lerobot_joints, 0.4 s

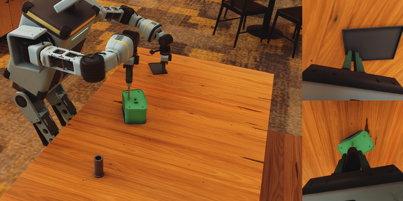R joints 116 16 -86 103 -87 94 -106, 428 -11 994, 0 0 -100, -22 97 0, 34. L joints 75 69 -70 84 78 -72 30, 464 510 775, 0 0 -100, -27 96 0, 9. Torso joints 433. Base. Camera 998 -1535 1923, -24 80 -55, 95 32 6
{"right_j1.pos": 115.7, "right_j2.pos": 16.2, "right_j3.pos": -86.4, "right_j4.pos": 103.3, "right_j5.pos": -87.0, "right_j6.pos": 94.0, "right_j7.pos": -105.6, "right_grip.pos": 31, "left_j1.pos": 74.8, "left_j2.pos": 68.8, "left_j3.pos": -70.0, "left_j4.pos": 83.6, "left_j5.pos": 78.2, "left_j6.pos": -72.1, "left_j7.pos": 29.9, "left_grip.pos": 8, "t1.pos": 433.3, "forward.pos": 0.0, "left.pos": 0.0, "turn_left.pos": 0.0}

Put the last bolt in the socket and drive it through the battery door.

{"right_j1.pos": 115.4, "right_j2.pos": 16.5, "right_j3.pos": -86.5, "right_j4.pos": 103.6, "right_j5.pos": -87.4, "right_j6.pos": 93.5, "right_j7.pos": -105.7, "right_grip.pos": 0, "left_j1.pos": 74.8, "left_j2.pos": 68.7, "left_j3.pos": -70.1, "left_j4.pos": 83.4, "left_j5.pos": 78.2, "left_j6.pos": -72.1, "left_j7.pos": 29.8, "left_grip.pos": 8, "t1.pos": 433.1, "forward.pos": 0.0, "left.pos": 0.0, "turn_left.pos": 0.0}
